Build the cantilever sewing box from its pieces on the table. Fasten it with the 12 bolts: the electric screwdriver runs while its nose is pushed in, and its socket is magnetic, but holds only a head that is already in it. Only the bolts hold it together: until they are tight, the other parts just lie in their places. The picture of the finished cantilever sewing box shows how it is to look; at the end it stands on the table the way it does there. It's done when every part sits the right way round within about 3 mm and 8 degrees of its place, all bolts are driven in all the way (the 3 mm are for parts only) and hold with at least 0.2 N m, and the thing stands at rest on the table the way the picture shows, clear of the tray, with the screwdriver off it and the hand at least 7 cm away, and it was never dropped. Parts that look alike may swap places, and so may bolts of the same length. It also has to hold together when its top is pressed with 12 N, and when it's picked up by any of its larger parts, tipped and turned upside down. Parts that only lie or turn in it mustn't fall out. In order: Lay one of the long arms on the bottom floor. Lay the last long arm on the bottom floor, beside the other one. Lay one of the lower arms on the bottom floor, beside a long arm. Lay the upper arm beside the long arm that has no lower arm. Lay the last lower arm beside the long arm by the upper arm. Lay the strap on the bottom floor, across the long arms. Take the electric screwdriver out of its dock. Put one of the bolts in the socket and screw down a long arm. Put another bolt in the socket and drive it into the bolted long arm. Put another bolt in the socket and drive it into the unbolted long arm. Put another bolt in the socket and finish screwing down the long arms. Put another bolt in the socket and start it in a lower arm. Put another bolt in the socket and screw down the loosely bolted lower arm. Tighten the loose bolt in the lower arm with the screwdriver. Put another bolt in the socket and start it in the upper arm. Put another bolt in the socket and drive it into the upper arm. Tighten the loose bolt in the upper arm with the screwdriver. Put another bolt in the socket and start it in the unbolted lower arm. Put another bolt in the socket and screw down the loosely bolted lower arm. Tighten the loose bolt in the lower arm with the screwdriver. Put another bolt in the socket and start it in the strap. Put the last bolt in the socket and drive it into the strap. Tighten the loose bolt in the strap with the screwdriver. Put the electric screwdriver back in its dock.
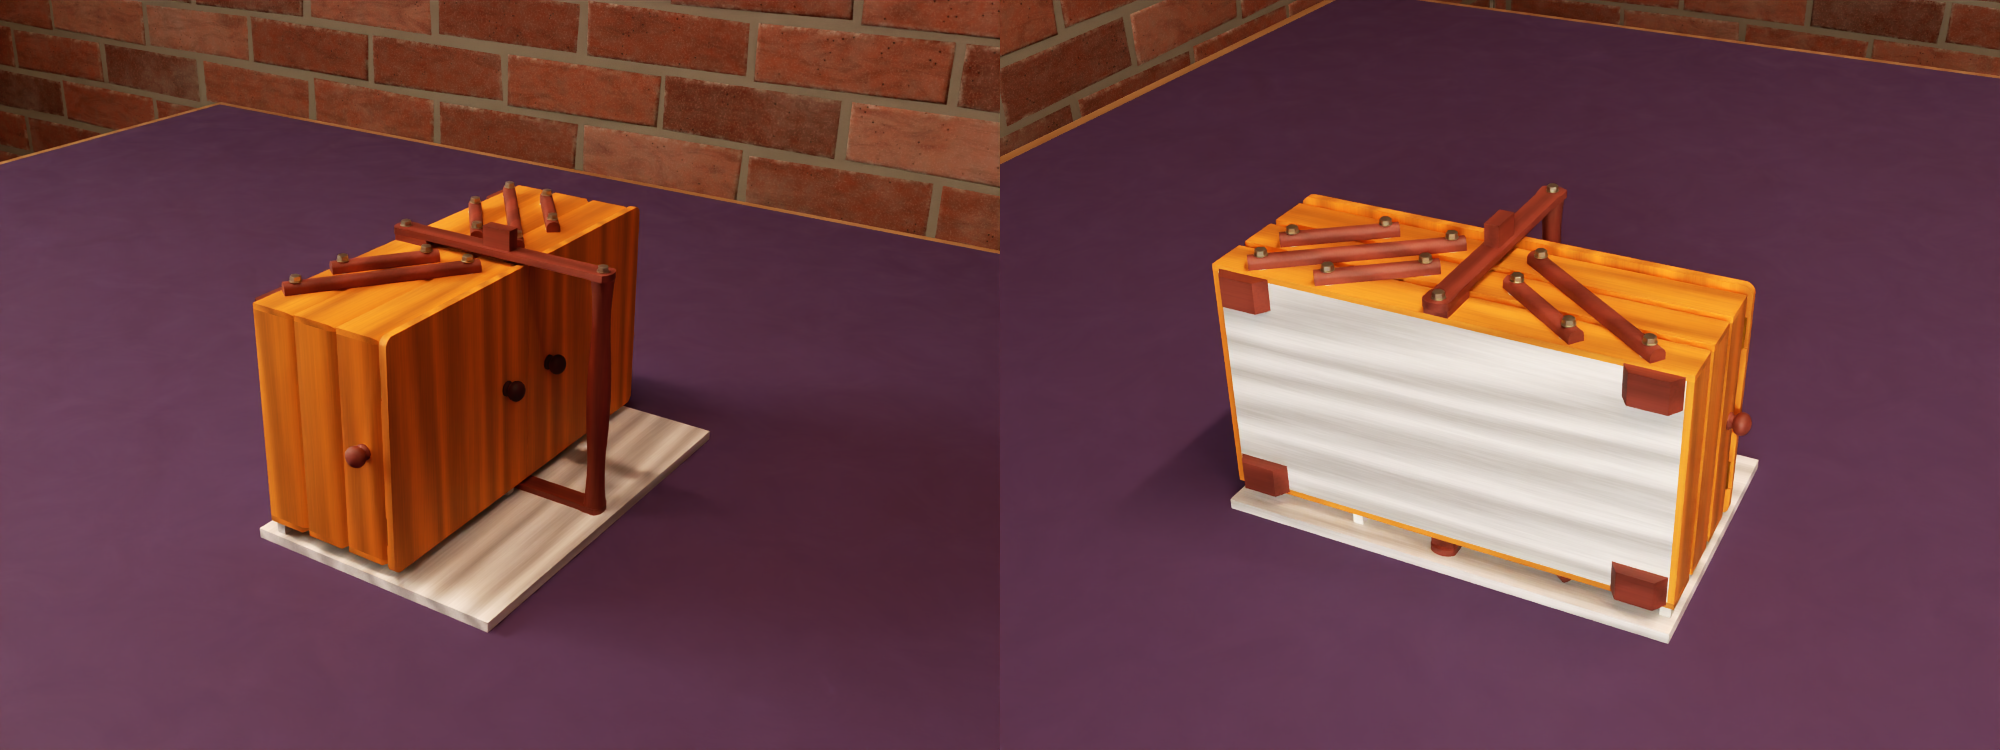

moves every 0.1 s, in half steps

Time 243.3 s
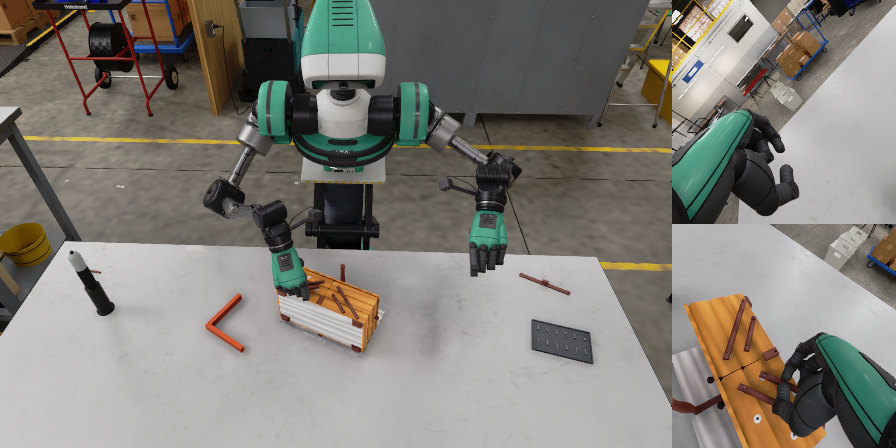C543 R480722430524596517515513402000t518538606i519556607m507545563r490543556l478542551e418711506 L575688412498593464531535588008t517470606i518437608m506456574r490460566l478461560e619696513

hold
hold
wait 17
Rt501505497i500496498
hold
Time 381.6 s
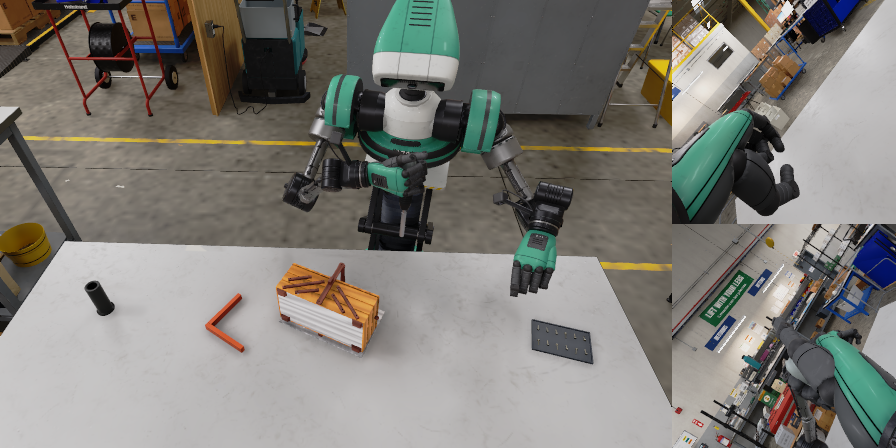C543 R551639453590481540539492408000t567595579i521537575m505533568r489532565l471545574e474711512 L594688398490593464550536579008t518469607i518436608m507456574r490459566l479461559e641712484

hold
hold
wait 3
L507502503500502500500
L516508507503504501500t500499499i500501500
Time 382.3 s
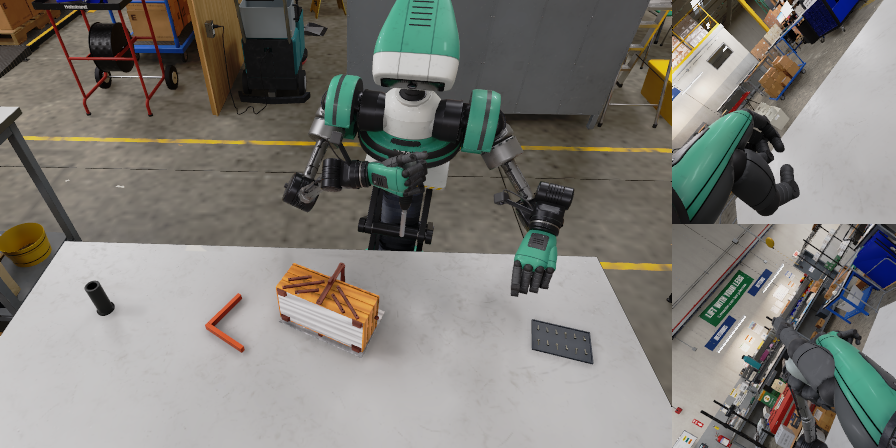C543 R551639453590481540539492408000t567595579i521537575m505533568r489532565l471545574e474711512 L595688398490593464550536579008t518469607i518436608m507456574r490459566l479461559e642711485

L532520513507506500500t500498499
L548534520512510500500t500495498i500504498m500500498r500500498l500500499
L563542527514514501500t500492497i501507497m500500497r500500497l500500497
L573548530514518501500t501490496i502509496m500500497r500500497l501500497
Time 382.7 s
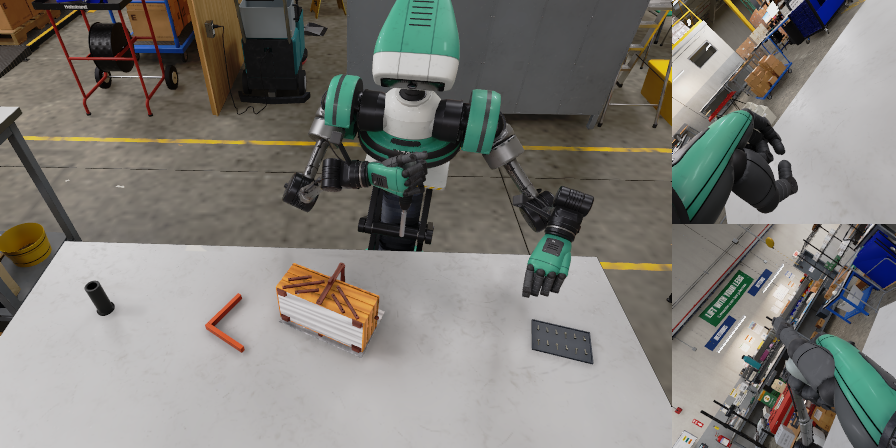C543 R551639453590481540539492408000t567595579i521537575m505533568r489532565l471545574e474711512 L605696403487595473556530577000t518463604i519442605m507456571r490459563l478461557e647713490

L575552531516518499500t501489495i502509495m500500497r500500497
L575552531516518499500i501507497m500500497r500500497l501499498
L575552531518518498500t500498500i500502501m500500497l501499498e520506528
L575552531518518498500t499507504i499495505m499500500r500500499l500500499
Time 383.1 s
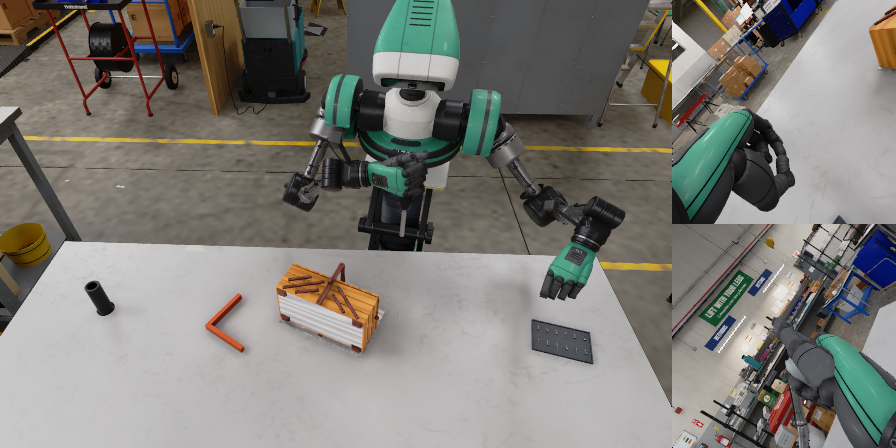C543 R551639453590481540539492408000t567595579i521537575m505533568r489532565l471545574e474711512 L621707410485598486566521572000t518458603i519446604m507456568r490459560l479460555e653715497

L575552531518516498500i499495504m499500506r500500505l500501505
L575552531518516498500l500501505
L574552529517518497500m500501503
L573552530517518497500m500500501r500500502l500500501
